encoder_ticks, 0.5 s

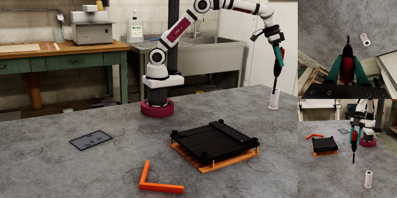R joints -62 34 67 -21 66 -10, 277 493 267, 22 31 -93, -82 57 0, 34. Camera 1182 -538 537, -87 36 -34, 38 92 0
1345,2440,2815,1807,2799,1933,34

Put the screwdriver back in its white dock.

1217,2615,2498,1680,2988,2037,0
